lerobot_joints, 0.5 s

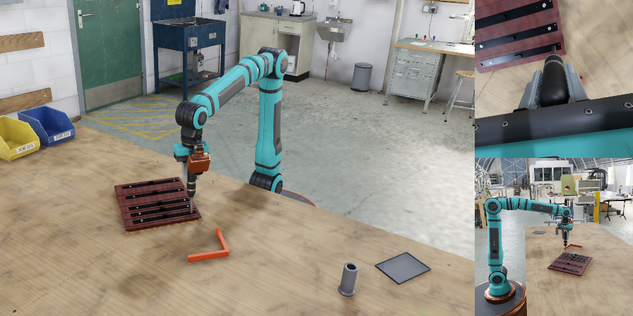R joints -1 0 103 0 76 -54, 652 6 170, 0 0 -100, -81 58 0, 32. Base. Camera 1671 808 858, -77 -47 -43, -54 84 5
{"j1.pos": -0.7, "j2.pos": -0.4, "j3.pos": 103.4, "j4.pos": 0.2, "j5.pos": 75.6, "j6.pos": -53.6, "grip.pos": 29, "forward.pos": 0.0, "left.pos": 0.0, "turn_left.pos": 0.0}

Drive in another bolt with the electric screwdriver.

{"j1.pos": -0.7, "j2.pos": -0.3, "j3.pos": 103.8, "j4.pos": 0.3, "j5.pos": 75.1, "j6.pos": -53.6, "grip.pos": 0, "forward.pos": 0.0, "left.pos": 0.0, "turn_left.pos": 0.0}
